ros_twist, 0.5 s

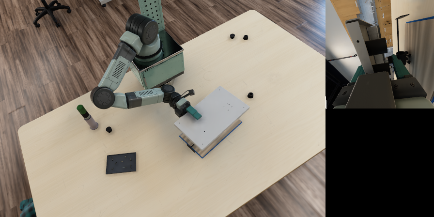R 426 -12 117, 99 17 0, 0 0 -100, 68. Camera 894 -322 1084, -53 18 -83, 49 86 -13

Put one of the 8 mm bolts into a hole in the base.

twist: {linear: {x: -0.023, y: -0.095, z: 0.001}, angular: {x: 0.00, y: 0.00, z: 0.00}}
gripper: {position: 0.068}
